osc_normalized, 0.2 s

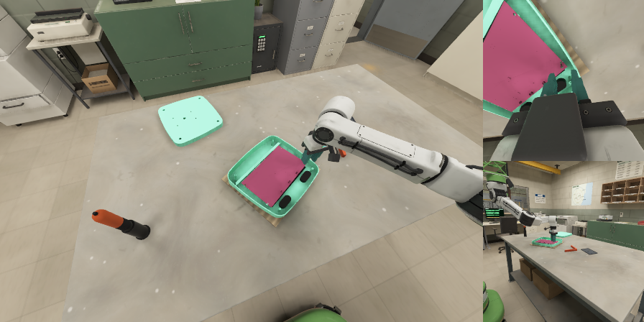R 764 -204 833, 0 0 -100, -5 -100 0, 30. Base. Head -20 56. Camera 509 171 1364, 52 -19 -83, -34 -94 0

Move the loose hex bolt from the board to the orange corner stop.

[0.001, 0.000, -0.008, 0.000, 0.000, 0.000, 0.76, 0.000, 0.000, 0.000, 0.000, 0.000]
